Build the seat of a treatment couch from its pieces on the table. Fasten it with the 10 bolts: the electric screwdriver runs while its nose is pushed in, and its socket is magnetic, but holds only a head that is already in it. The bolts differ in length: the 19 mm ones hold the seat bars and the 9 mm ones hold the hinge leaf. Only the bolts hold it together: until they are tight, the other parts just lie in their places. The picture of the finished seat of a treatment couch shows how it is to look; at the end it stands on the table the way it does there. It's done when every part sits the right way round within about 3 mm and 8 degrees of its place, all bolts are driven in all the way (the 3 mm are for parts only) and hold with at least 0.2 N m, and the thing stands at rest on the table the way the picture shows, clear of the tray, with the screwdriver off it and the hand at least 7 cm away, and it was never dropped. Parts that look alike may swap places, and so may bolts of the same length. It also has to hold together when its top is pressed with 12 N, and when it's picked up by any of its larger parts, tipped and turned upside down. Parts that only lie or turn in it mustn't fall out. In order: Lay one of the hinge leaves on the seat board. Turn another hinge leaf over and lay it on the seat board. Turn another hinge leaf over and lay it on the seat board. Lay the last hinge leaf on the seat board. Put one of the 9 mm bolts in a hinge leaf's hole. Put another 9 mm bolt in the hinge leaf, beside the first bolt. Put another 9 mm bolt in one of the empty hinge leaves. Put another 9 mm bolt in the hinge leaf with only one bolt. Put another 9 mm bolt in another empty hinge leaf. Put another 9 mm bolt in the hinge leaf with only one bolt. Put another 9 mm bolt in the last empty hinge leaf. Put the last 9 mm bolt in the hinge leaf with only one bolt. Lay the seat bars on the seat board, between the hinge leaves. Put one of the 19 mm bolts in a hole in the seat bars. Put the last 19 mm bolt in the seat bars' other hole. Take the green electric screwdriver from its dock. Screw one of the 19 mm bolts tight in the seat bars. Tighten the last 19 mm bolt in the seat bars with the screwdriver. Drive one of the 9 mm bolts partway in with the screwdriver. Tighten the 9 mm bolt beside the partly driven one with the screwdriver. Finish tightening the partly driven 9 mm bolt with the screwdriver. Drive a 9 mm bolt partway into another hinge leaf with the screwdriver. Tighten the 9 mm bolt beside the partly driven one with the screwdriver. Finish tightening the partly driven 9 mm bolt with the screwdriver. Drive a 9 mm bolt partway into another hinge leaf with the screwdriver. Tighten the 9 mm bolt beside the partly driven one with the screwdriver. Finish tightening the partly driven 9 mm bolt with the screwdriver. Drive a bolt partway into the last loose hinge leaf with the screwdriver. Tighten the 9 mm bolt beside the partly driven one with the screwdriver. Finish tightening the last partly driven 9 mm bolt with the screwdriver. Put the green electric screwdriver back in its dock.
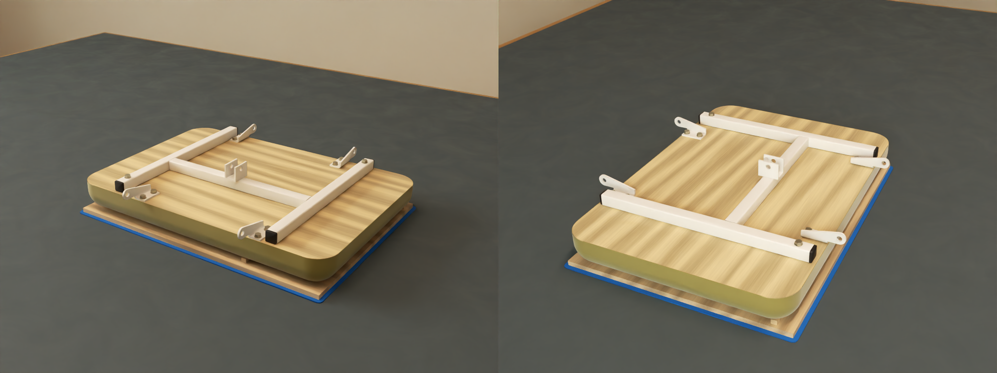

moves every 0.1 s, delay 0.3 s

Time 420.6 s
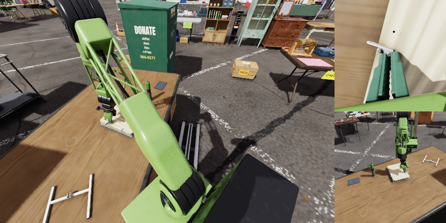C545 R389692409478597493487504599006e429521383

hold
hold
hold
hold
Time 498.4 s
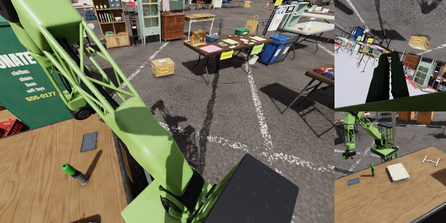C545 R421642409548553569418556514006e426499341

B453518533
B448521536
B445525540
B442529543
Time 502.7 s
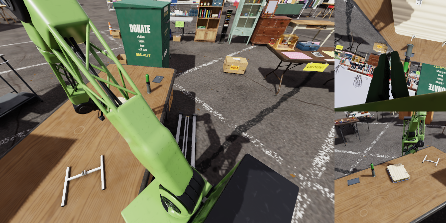C545 R423651412550570551414538534006e429501351

R501527509491526523500
R499526509492525523500
R498525509492524522500
R499521508493521520500
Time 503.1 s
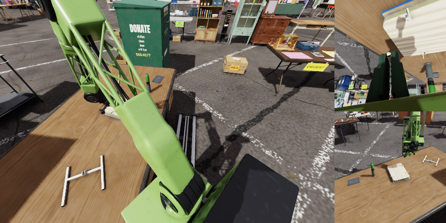C545 R424663416538590523424516563006e437502364

R499518507494519518500
R498516506495516515500
R498515507495515514500
R498513506495513512500
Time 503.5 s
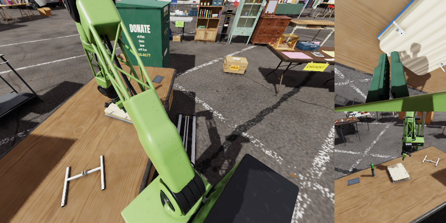C545 R423672420515599505445504583006e445505376

R499511506496512511500
R498510505497511510500
R499509505497510510500
R498509504497509509500
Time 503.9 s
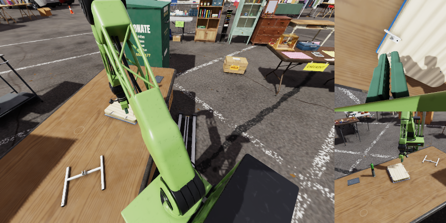C545 R422678422497600497462501593006e450509384

R498509504497509508500
R498508504497508507500
R500506503498506506500
R500504502499504504500
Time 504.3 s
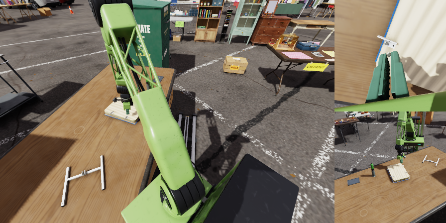C545 R422681424485599495474501597006e453511389

R500502501
hold
hold
hold
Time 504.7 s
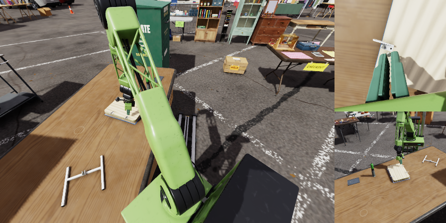C545 R422684425478597494482502598006e455514393

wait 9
R499501500
R499503500
R500507500
R500510500
R500511500
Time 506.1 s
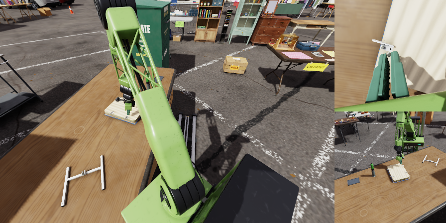C545 R422684425477597494482502598006e455514393

R500510500
R500508500
R500505500
R500504500
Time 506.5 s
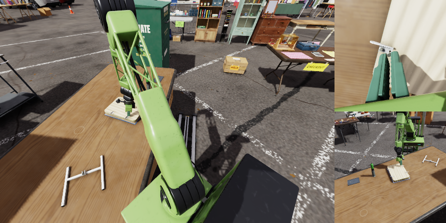C545 R422688425477597494482502598006e453517396

R500503500
hold
R500502500
hold
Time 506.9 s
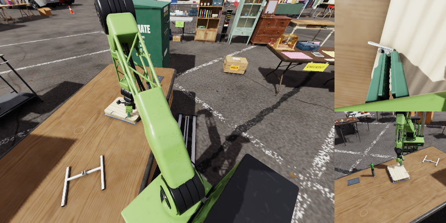C545 R422690425477597494482502598006e453519397

hold
hold
hold
hold
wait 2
